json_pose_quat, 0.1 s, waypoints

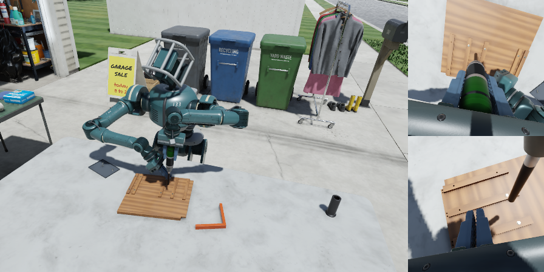R 387 113 68, 0 66 -75, 100 6 5, 4. L 444 151 235, 0 -9 -100, 16 -98 9, 35. Base. Camera 1360 533 930, -83 -21 -51, -27 96 4
{"right": {"position": [0.387, 0.113, 0.068], "rotation": [0.237, -0.636, -0.688, -0.258], "gripper": 0.004}, "left": {"position": [0.444, 0.151, 0.235], "rotation": [0.044, 0.996, 0.078, -0.002], "gripper": 0.035}, "base": [0.000, 0.000, 0.000]}

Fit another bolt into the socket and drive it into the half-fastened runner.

{"right": {"position": [0.383, 0.016, 0.072], "rotation": [0.162, -0.585, -0.766, -0.210], "gripper": 0.011}, "left": {"position": [0.409, 0.103, 0.241], "rotation": [0.204, 0.971, -0.123, 0.031], "gripper": 0.000}}
